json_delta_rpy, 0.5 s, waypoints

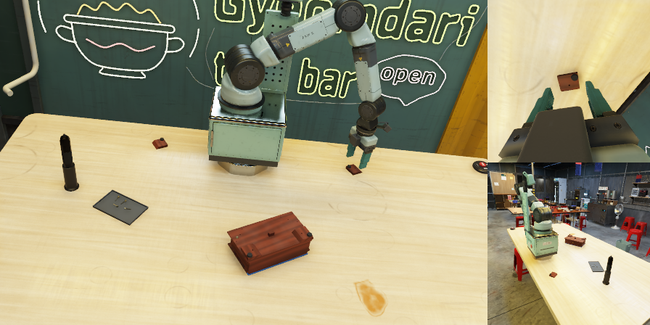R -2 416 814, 0 -1 -100, -86 -52 1, 64. Camera 1511 -35 1917, -79 2 -61, -4 99 9

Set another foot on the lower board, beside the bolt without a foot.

{"arm": {"position": {"x": -0.2, "y": 0.9, "z": -7.4}, "rotation": {"roll": 0.4, "pitch": 0.2, "yaw": 0.1}, "grip": 0.64}}
